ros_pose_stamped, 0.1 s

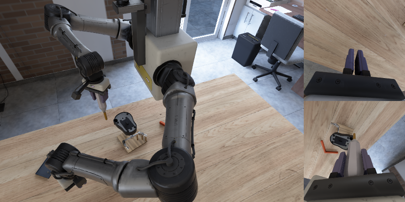R 321 79 1129, 0 0 -100, 70 -72 0, 34. L 480 350 1018, 0 0 -100, -92 -39 0, 7. Base. Camera 350 665 1701, -29 -61 -73, -91 41 2
right_pose: {position: {x: 0.3209, y: 0.0787, z: 1.1293}, orientation: {x: -0.926, y: -0.377, z: 0.002, w: 0.000}}
right_gripper: {position: 0.0338}
left_pose: {position: {x: 0.4796, y: 0.3505, z: 1.0182}, orientation: {x: -0.834, y: 0.552, z: -0.001, w: 0.001}}
left_gripper: {position: 0.0073}
base: {forward: 0.0000, left: 0.0000, turn_left: 0.000}

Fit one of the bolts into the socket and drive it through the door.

right_pose: {position: {x: 0.3215, y: 0.0787, z: 1.1303}, orientation: {x: -0.926, y: -0.377, z: 0.002, w: 0.000}}
right_gripper: {position: 0.0001}
left_pose: {position: {x: 0.4799, y: 0.3504, z: 1.0183}, orientation: {x: -0.834, y: 0.552, z: -0.002, w: 0.001}}
left_gripper: {position: 0.0087}
base: {forward: -0.0449, left: 0.0018, turn_left: 0.000}
